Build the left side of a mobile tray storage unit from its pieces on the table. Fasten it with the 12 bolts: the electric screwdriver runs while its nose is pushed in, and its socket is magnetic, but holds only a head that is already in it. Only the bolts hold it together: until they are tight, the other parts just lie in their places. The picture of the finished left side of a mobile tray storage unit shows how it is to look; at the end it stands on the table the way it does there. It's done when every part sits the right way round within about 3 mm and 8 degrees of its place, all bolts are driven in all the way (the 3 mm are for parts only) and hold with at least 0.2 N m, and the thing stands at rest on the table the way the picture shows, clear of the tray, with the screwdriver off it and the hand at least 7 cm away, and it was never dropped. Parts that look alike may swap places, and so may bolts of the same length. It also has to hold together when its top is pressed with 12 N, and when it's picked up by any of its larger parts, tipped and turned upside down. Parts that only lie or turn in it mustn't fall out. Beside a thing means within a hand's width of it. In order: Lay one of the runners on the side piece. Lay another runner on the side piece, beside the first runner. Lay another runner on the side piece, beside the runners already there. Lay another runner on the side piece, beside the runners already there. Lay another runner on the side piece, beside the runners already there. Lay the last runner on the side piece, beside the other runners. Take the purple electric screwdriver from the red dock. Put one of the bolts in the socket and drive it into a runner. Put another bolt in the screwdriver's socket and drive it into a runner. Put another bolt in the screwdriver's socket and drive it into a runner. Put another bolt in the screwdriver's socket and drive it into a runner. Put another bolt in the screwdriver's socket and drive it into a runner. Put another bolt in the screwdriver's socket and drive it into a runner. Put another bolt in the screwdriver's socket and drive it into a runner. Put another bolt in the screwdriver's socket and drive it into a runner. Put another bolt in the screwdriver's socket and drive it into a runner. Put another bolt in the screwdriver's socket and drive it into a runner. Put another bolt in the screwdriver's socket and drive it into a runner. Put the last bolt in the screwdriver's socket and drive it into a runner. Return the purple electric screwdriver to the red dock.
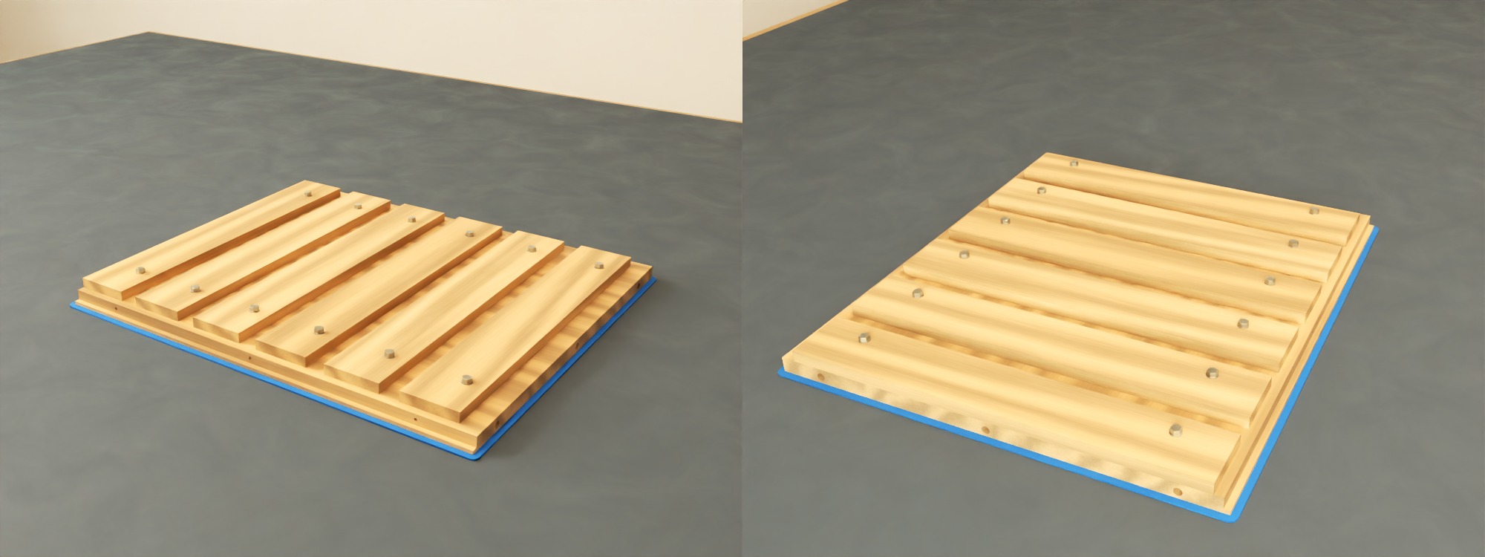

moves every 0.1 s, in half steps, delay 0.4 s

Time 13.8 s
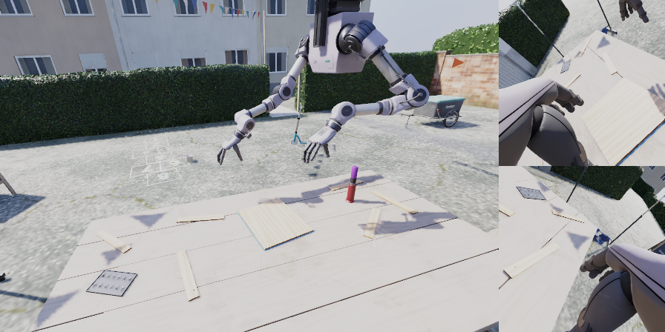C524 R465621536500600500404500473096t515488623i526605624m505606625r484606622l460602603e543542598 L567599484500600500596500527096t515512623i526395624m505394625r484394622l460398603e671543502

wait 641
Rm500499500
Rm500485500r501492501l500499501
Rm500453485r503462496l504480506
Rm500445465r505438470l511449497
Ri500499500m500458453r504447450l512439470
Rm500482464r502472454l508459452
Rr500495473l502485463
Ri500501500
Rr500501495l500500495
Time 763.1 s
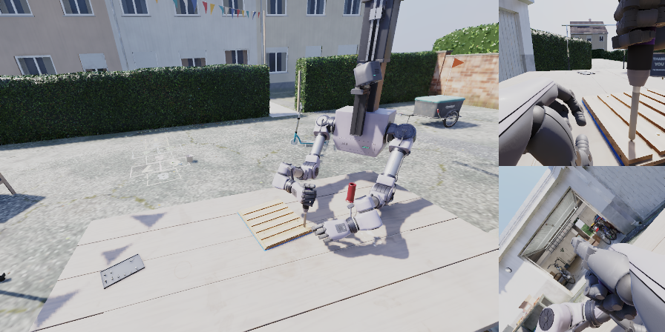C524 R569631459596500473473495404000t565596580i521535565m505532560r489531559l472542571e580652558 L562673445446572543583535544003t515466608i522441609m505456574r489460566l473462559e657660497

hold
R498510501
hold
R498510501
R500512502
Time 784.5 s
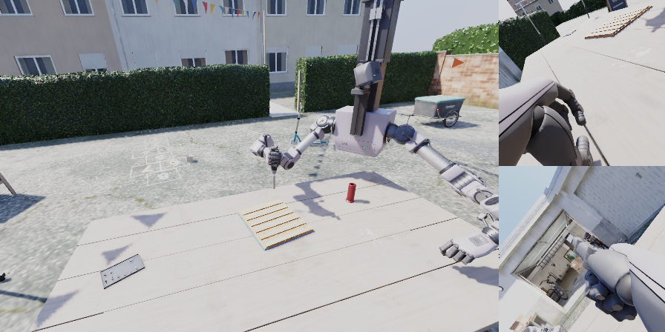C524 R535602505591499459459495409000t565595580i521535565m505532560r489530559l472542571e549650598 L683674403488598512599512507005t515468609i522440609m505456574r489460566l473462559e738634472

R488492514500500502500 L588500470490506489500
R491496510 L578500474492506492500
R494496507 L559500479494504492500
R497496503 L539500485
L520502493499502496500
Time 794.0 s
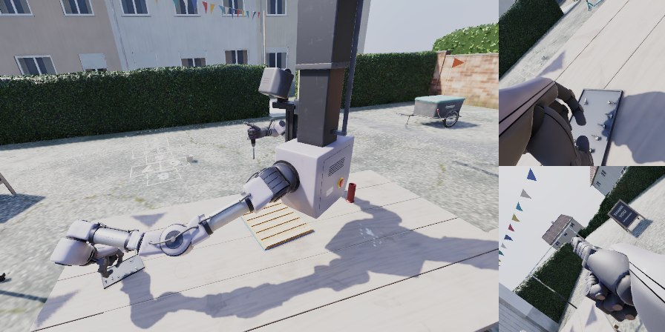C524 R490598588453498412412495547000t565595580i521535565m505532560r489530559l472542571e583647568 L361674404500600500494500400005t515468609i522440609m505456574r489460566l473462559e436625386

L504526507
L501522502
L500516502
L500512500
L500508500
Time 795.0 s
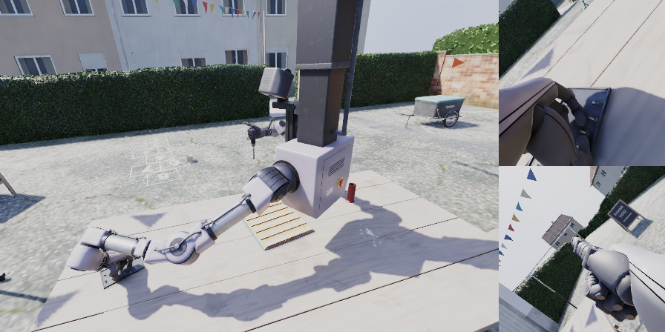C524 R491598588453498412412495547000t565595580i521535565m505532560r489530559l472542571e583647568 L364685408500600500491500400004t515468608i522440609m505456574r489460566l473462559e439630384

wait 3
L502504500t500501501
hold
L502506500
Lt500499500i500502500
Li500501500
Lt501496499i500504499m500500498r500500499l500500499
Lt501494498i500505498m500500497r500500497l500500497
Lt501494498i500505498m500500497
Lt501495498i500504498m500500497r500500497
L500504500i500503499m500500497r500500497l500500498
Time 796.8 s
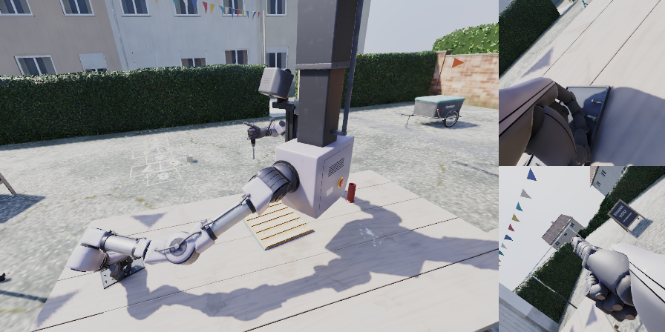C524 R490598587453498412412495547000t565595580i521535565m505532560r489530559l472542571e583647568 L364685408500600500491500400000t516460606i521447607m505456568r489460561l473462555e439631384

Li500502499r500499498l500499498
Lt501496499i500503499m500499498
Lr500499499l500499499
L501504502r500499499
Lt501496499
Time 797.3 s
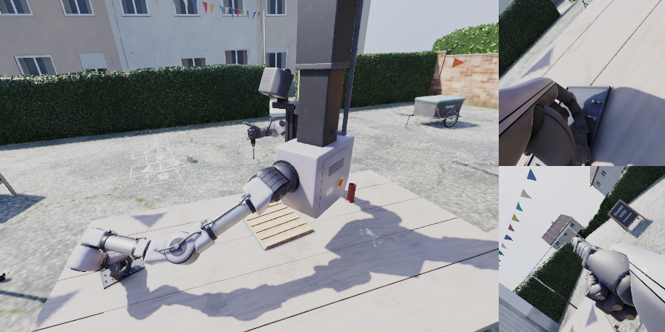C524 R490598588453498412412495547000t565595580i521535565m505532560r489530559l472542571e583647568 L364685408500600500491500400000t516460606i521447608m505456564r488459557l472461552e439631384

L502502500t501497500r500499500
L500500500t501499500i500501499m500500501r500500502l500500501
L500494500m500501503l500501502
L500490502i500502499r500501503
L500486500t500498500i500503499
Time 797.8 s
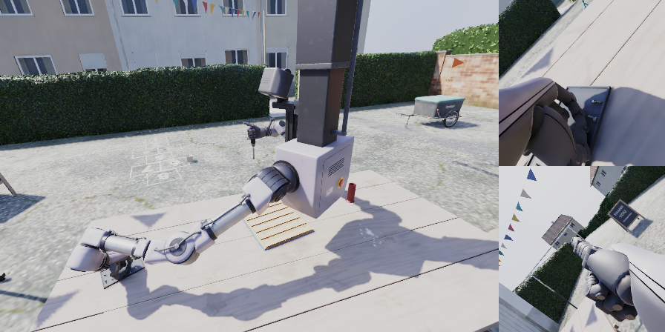C524 R490599587453498412412495547000t565595580i521535565m505532560r489530559l472542571e583647568 L364685408500600500492500400000t516459606i521447608m505455563r488457556l472460551e439631384

L500484500m500500501l500500501
L500478500m500500501
L500474502i500503498
L500472500t501497499
L500474500
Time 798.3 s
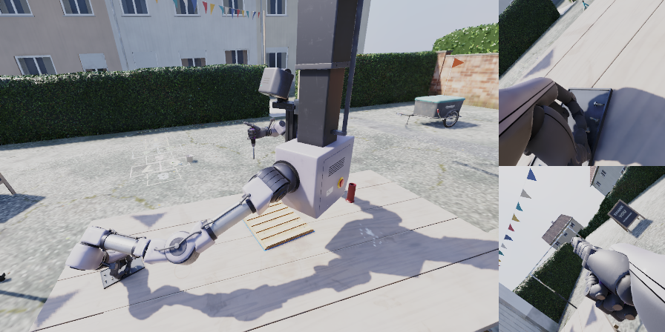C524 R491598588453499412412495547000t565595580i521535565m505532560r489530559l472542571e583647569 L364683408500600500491500400000t516459607i521447608m505456566r488458559l473461553e439630383

L500478500
L500482500
hold
hold
hold
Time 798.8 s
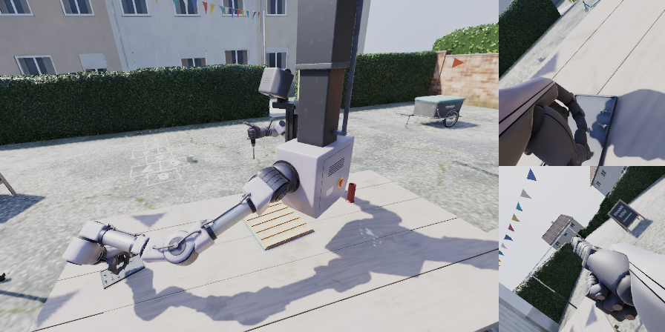C524 R491598588453498412412495547000t565595580i521535565m505532560r489530559l472542571e583647569 L364677408500600500491500400000t516459607i521447609m505456567r488458559l472461554e439627380

L500500502
hold
hold
hold
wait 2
Li500504498
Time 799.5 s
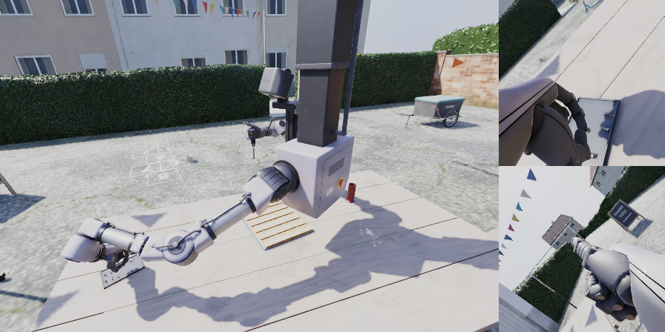C524 R491598588453499412412495547000t565595580i521535565m505532560r489530559l472542571e583647568 L364675408500600500491500400000t516459607i521448609m505456567r488458559l472461554e439626380

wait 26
Li500504497
hold
hold
hold
hold
hold
hold
hold
hold
R497498497 L504500509500500498500
R494498492 L509498521499498494500
R490498489500498500500 L519496540498496489500
R488500489 L529492557500494484500
R483498484502496499500 L541490576501492478500
R477498476502496499500 L548488588501488471500
R472498471502494500500 L551492595499488469500
R472500471502494500500 L549494594501488469500
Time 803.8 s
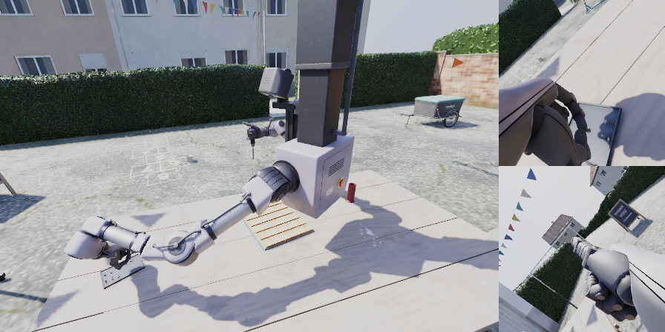C524 R489598586454498411412495547000t565595580i521535565m505532560r489530559l472542571e581648568 L368674414505600499493499400000t516459607i521448609m505456567r488458559l472461554e440628380

R471496468500494500500 L549494596501488471500
R468494463500494498500 L549492596501488469500
R460494459502494499500 L550494597501488469500
R458496461502494499500 L549496594501488469500
R460496459500492500500 L549496594501488471500
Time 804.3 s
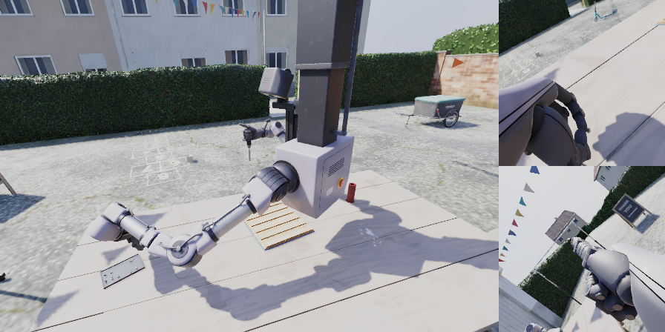C524 R483598579458499409410494542000t565595580i521535565m505532560r489530559l472542571e572650564 L381672437530595501503500400000t516459607i521448609m505456567r488458559l472461554e440636386

R460498461500492500500 L551496595499490469500
R462498462502494499500 L549494592499488469500
R462498460502494499500 L551490595501488471500
R463496456502494500500 L553490593501488471500
R461496456502492500500 L553490593501488471500
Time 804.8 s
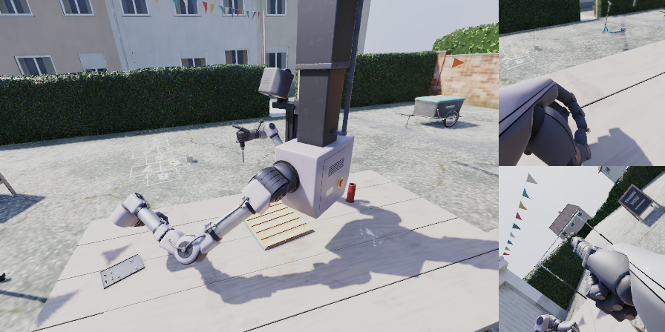C524 R473597569464498407407495536000t565595580i521535565m505532560r489530559l472542571e558651558 L396670462554584505514497401000t516459607i521448609m505456567r488458559l472461554e441645400

R461498456502492500500 L552490597501488469500
R461500458502494499500 L552492599501488469500
R464502462500494498500 L552494597501488469500
R469502468 L553494593499488471500
R474504471502496500500 L553494593499488471500
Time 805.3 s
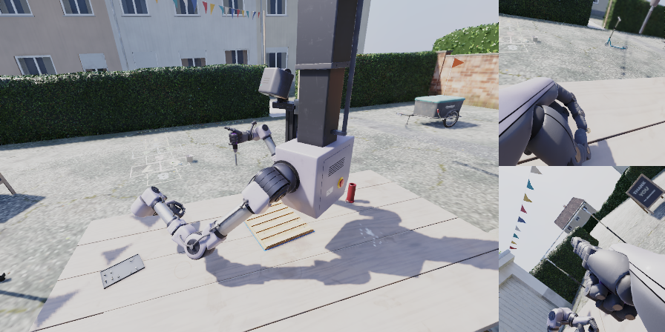C524 R463597558470499405405495530000t565595580i521535565m505532560r489530559l472542571e546651550 L411667486574567511522491403000t516459607i521448609m505456567r488458559l472461554e446654415

R474504471502494500500 L554496598501488471500
R479506476 L555496596501488471500
R485508484 L557496594501488471500
R490510489502498499500 L557496594499486469500
R492510492 L554496598499486469500
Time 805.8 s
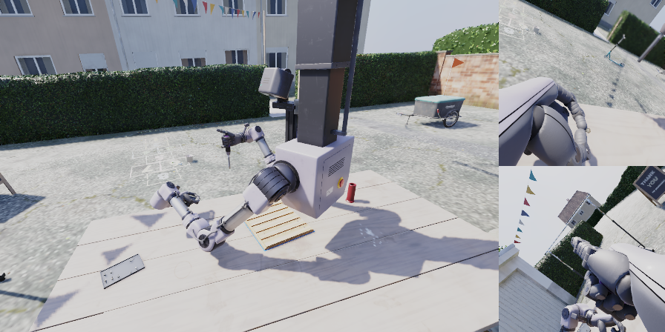C524 R455598549475498403403495525000t565595580i521535565m505532560r489530559l472542571e537650542 L426665511587545519529483406000t516459607i521448609m505456567r488458559l472461554e454661433

R493508494 L552496599499488471500
R497506497 L550496597501488471500
R500504500 L552496591501488471500
R502506500 L552496589500488473500
L546492575499490477500
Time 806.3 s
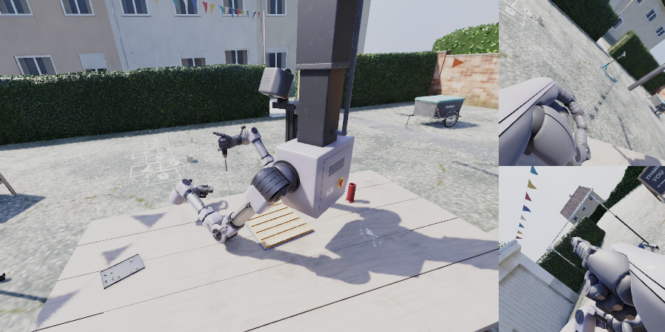C524 R451600545477499403403495523000t565595580i521535565m505532560r489530559l472542571e535651539 L441663536594520529533474409000t516459607i521448609m505456567r488458559l472461554e466664450

L533490558498492483500
L519490533498494489500
L508490516
L503494505500498498500
hold
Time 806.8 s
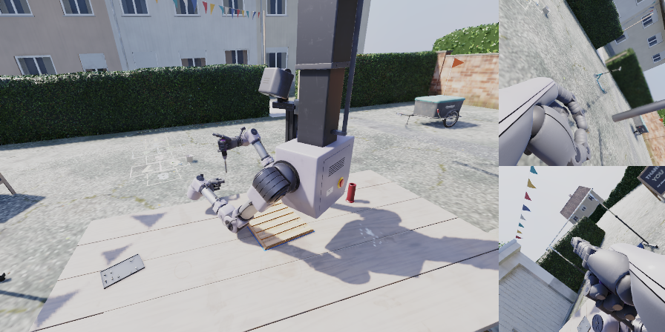C524 R451602545477499403403495523000t565595580i521535565m505532560r489530559l472542571e535651538 L454660560593497537534465413000t516459607i521448609m505456567r488458559l472461554e477663462

hold
hold
hold
R500500500500500500500 B500499501
B500493510
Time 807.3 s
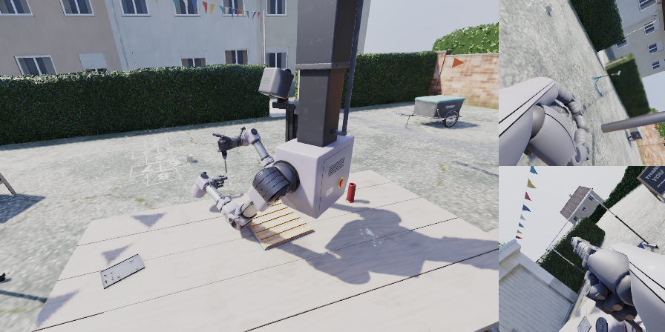C524 R451602545477499403403495523000t565595580i521535565m505532560r489530559l472542571e535651538 L456659562592495539535464413000t516459607i521448609m505456567r488458559l472461554e478663464

B499481526
B499468543
B499457558
B499451566
B499450567
B499453563
B500462552
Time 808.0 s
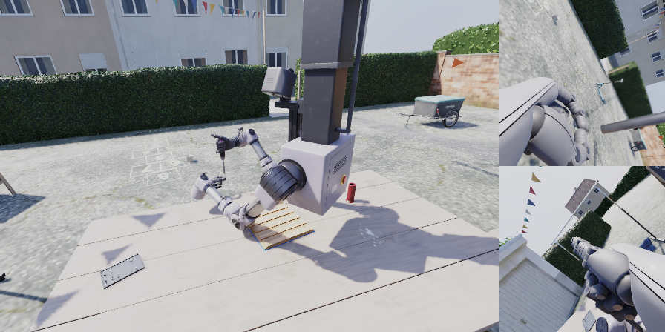C524 R450602540491499400401495510000t565595580i521535565m505532560r489530559l472542571e534651544 L452659557586495551546464419000t516459607i521448609m505456567r488458559l472461554e486663463

B500474536
Lt502498500 B500487519
R497498497 B498492511
B494486520
B489473539
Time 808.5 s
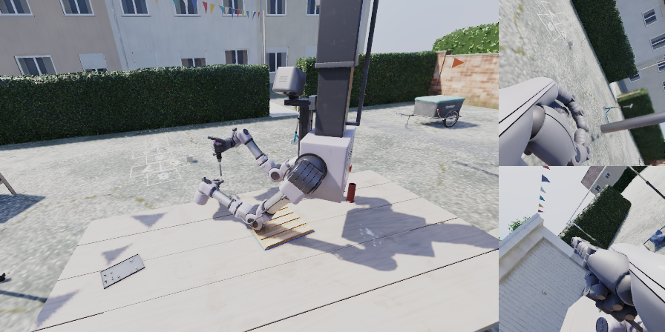C524 R449602534508499400400495492000t565595580i521535565m505532560r489530559l472542571e530651553 L448659551575494566560464428000t516459607i521448609m505456567r488458559l472461554e500663465

B486461556
B485453566
B484451569
Lt501497499 B485454565
B487461555
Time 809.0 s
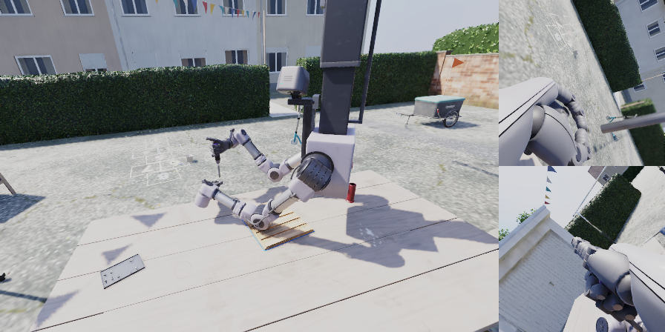C524 R451602527519498402402495481000t565595580i521535565m505532560r489530559l472542571e530651555 L448659544568495573567464435000t516459608i521448609m505456567r488458559l472461554e509663464

B490472540
B495486521
B496493511
B491490518
B483479536
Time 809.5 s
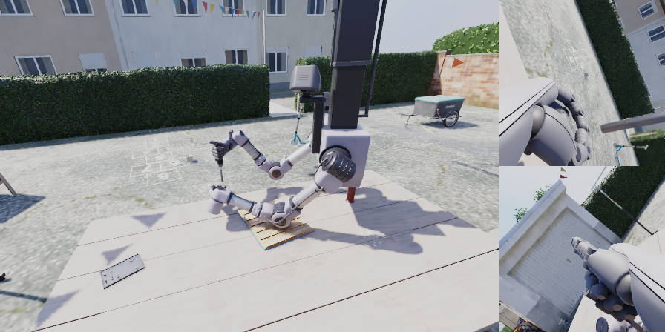C524 R459602516540499408408496460000t565595580i521535565m505532560r489530559l472542571e530651561 L453659533550494586580464451000t516459608i521448609m505456567r488458559l472461554e529663467

B476468553
B471461564
Lt500498499 B468458568
B470460564
B474466555
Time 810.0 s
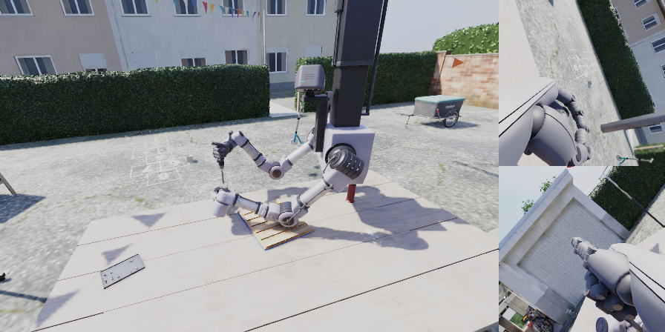C524 R467602508551499414414495450000t565595580i521535565m505532560r489530559l472542571e532651561 L459659523540495592585464461000t516459608i521448609m505456567r488458559l472461554e540663468

B482477539
B490487523
B494494512
B489493518
B478487535
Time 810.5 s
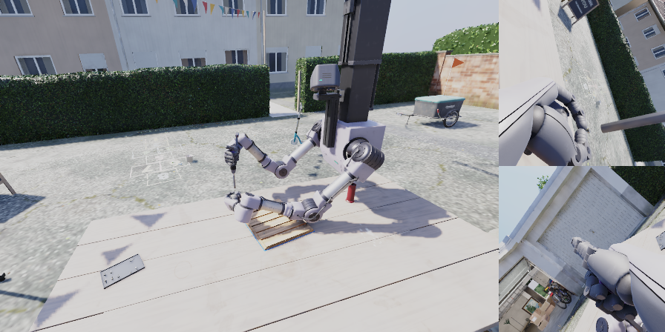C524 R484602499566499425425496434000t565595580i521535565m505532560r489530559l472542571e537651563 L473659513521494598591464478000t516459608i521448609m505456567r488458559l472461554e565663474

B467479552
B460473563
B458470567
B459471566
B464475557
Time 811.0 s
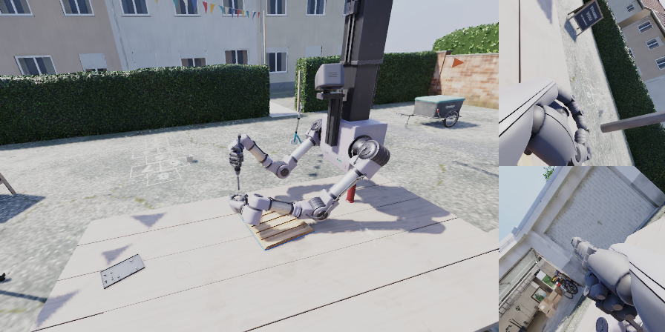C524 R494602492573499432432495427000t565595580i521535565m505532560r489531558l472542571e542651562 L481658505512495599593465487000t516459608i521448609m505456567r488458559l472461554e578663476

B473482542
B484490526
B493496512
B490498515
B479495531
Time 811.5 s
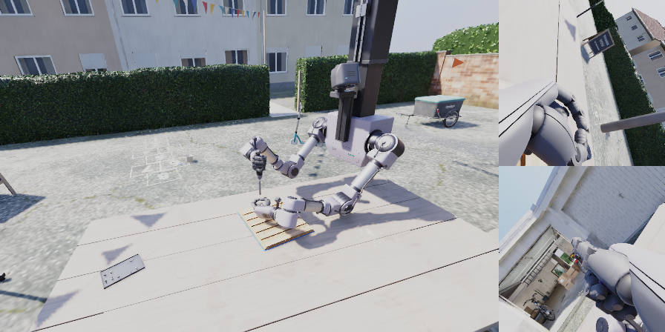C524 R521602484586498449449496414000t565595580i521535565m505532560r489531558l472542571e553651562 L507659494491495599593464507000t516459608i521448609m505456567r488458559l472461554e606663485

Rr500501497 B466491549
B457488562
B452487569
B453487568
B458488560
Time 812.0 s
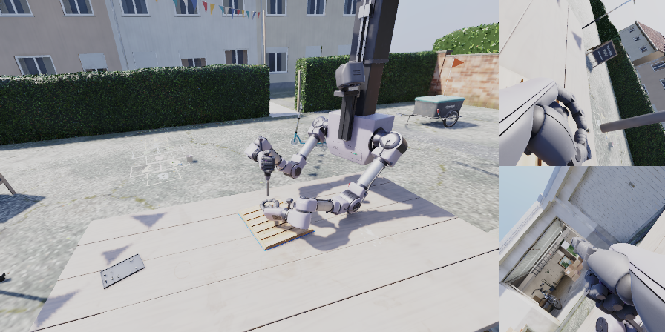C524 R534601479590499457457495410000t565595580i521535565m505532560r489531558l472542571e559651560 L518658487482495598592465515000t516459608i521448609m505456567r488458559l472461554e620663489

B467490548
B477494533
B490498515
hold
hold
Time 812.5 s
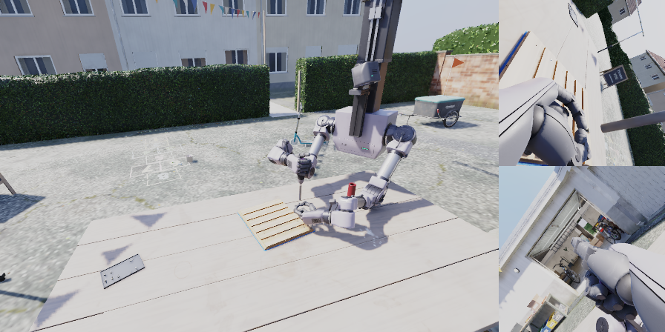C524 R571602475598498478478495402000t565595580i521535564m505532560r489530558l472542571e576651559 L554659479460495591586464536000t516459607i521448608m505456567r488458559l472461554e651663503

hold
hold
hold
hold
hold
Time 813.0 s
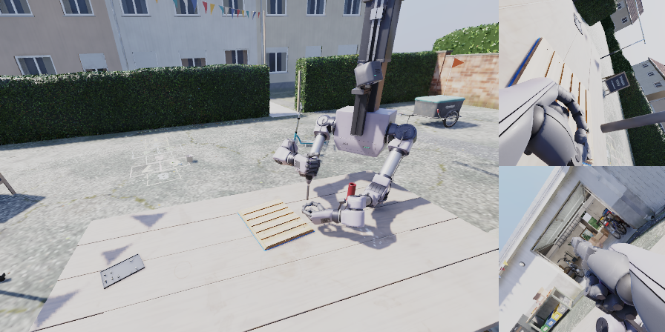C524 R574602474598499481481495402000t565595580i521535564m505532560r489530558l472542571e578651559 L557659478458495590585465538000t516459607i521448608m505456567r488458559l472461554e655663505

hold
hold
hold
hold
hold
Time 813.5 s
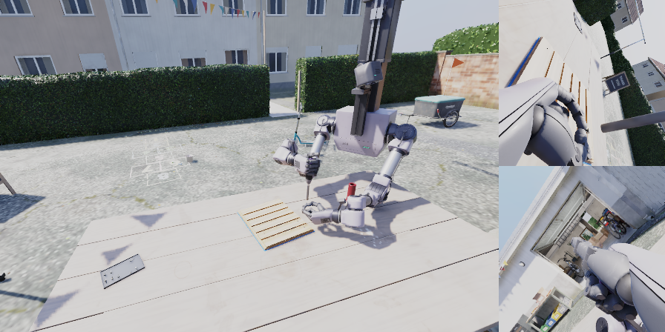C524 R575602475598499481481495402000t565595580i521535564m505532560r489530558l472542571e578651559 L557659478458495590585464538000t516459607i521448608m505456567r488458559l472461554e655663505

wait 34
L500498500502500499500
hold
L500496500504500499500
L500496500504502499500
L502496499504502499500
L502498499504500499500
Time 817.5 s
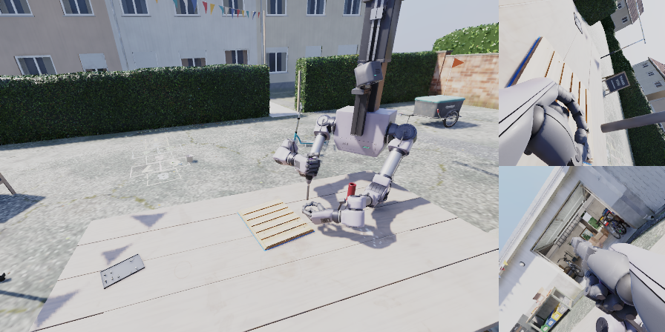C524 R575602475598499481481495402000t565595580i521535564m505532560r489530558l472542571e578651559 L558658478458494590585463538000t516459607i521448608m505456567r488458559l472461554e655663505

L502498500504500499500t501497499
L500498500504500499500
L500496500504502499500
L500496500505502497500
L500498500502500499500
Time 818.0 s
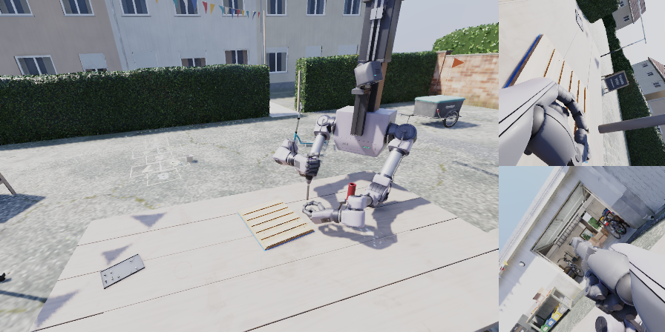C524 R575602475598499481481495402000t565595580i521535564m505532560r489530558l472542571e578651559 L558658478458491590585461535000t516459607i521448608m505456567r488458559l472461554e655663504

L500500500
hold
hold
hold
hold
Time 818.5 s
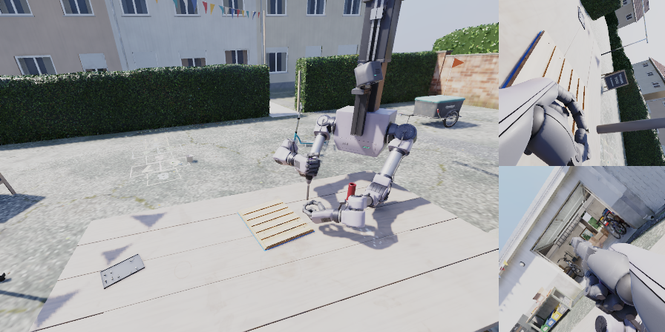C524 R575602475598499481481495402000t565595580i521535564m505532560r489530558l472542571e578651559 L558657478458489590585459534000t516459607i521448609m505456567r488458559l472461554e655663504

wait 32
L500498500499502498500
L500494500498502493500
L500490500498502493500
L500488500
L500490500
L499492498
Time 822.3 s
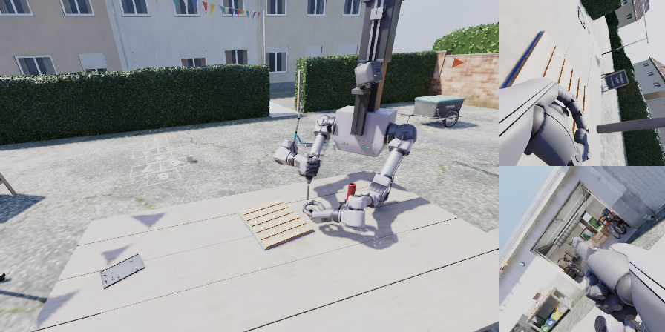C524 R575602475598499481481495402000t565595580i521535564m505532560r489530558l472542571e578651559 L558656479459491591584457534000t516459607i521448609m505456567r488458559l472461554e655663504

L499494498
L500496500
L500496500
L500496500
hold
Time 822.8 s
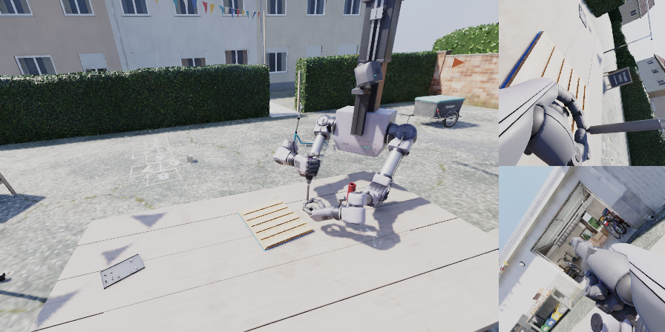C524 R575602475598499481481495402000t565595580i521535564m505532560r489530558l472542571e578651559 L558654478459491591584457533000t516459607i521448609m505456567r488458559l472461554e654662503

hold
hold
hold
hold
hold
hold
